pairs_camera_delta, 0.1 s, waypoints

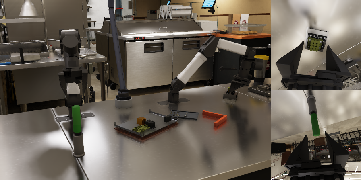R -233 30 1148, 17 91 -38, 97 -9 21, 56. L 598 -7 1834, -13 93 33, 45 -24 86, 74. Camera 1307, -2 -96 -26

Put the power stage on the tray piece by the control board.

R: position x=+0 y=+0 z=+0 rotation rx=+0.5 ry=+0.6 rz=-0.3 | L: position x=+2 y=+3 z=+1 rotation rx=+0.3 ry=+0.4 rz=-0.5
